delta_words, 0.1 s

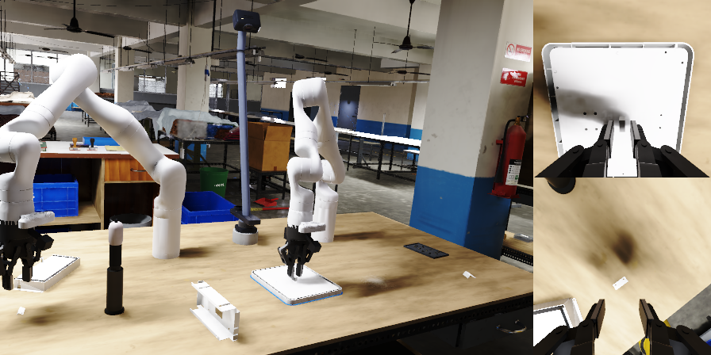R -558 458 968, 0 100 0, -29 0 -96, 46. L 128 499 1250, 0 100 0, -85 0 -53, 23. Camera 551, 1 18 98, 100 -8 0

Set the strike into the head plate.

R right 1 down 11 away 1 ccw 9 L right 0 tipaway 0
